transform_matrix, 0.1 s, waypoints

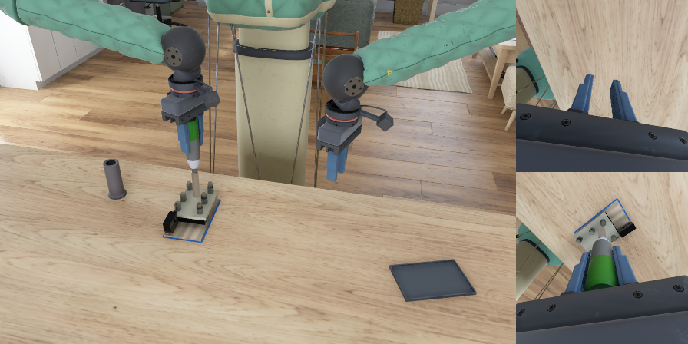R 609 -19 220, 0 0 -100, 94 -35 0, 31. L 589 295 185, 0 0 -100, 94 -34 0, 26. Base. Camera 1413 334 721, -81 -21 -55, -24 97 0
right matrix: 0.347 0.938 -0.003 0.609 0.938 -0.347 0.003 -0.019 0.001 -0.003 -1.000 0.220; gripper: 0.031
left matrix: 0.341 0.940 -0.004 0.589 0.940 -0.341 -0.001 0.295 -0.002 -0.004 -1.000 0.185; gripper: 0.026
base: 0.000 0.000 0.000

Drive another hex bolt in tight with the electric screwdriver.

right matrix: 0.341 0.940 0.000 0.613 0.940 -0.341 -0.002 -0.017 -0.002 0.000 -1.000 0.221; gripper: 0.000
left matrix: 0.356 0.934 -0.006 0.589 0.934 -0.356 0.001 0.295 -0.001 -0.006 -1.000 0.186
